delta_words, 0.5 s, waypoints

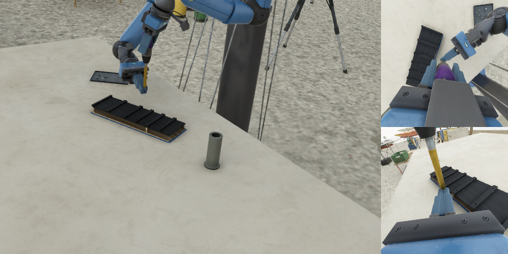R -103 663 1456, 44 29 -85, -89 0 -46, 0. L -101 511 1451, -32 94 11, 34 1 94, 38. Base. Camera 735, 5 48 88, 100 -9 0

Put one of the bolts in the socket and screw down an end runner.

R up 1 away 1 tipaway 0 open 12 L up 1 tipaway 0 close 10 B500500500
